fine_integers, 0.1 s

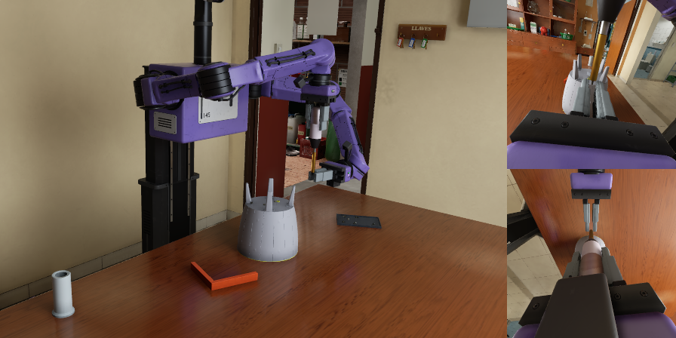R 500 29 357, 0 0 -100, 100 2 0, 35. L 501 39 195, -17 -99 0, -99 17 0, 12. Base. Camera 1288 -1297 619, -59 77 -26, 79 62 4
49976,2885,35682,21981,22406,-12,3545,50143,3929,19461,10794,-12808,10807,1165,0,0,0

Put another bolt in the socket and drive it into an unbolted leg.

49839,2501,37766,21988,22413,-7,2560,50109,3807,18853,10868,-12832,10740,1165,0,0,0
